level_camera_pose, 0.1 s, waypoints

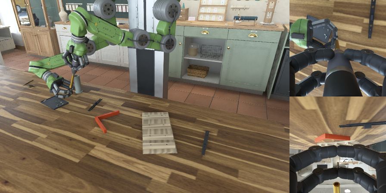R -414 501 1017, 79 48 -38, 43 0 90, 0, tips 18 -6 130, 18 6 130, -18 7 130, -18 -7 130. L -355 337 988, -32 93 21, 88 37 -29, 11, tips 19 15 131, 18 -12 130, -18 -8 128, -18 10 129. Base. Camera 589, -1 46 89, 100 1 0
R397625504579548462543500590000t500500500i500500500m500500500r500500500 L411584497468593521588537471011t500500500i500500500m500500500r500500500 B500500500

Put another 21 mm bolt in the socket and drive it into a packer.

R397623503579548462543500590000t500503499i500495497m500495498r500504498 L411584497469593520588536471000t499495497i500508496m500504499r500495498
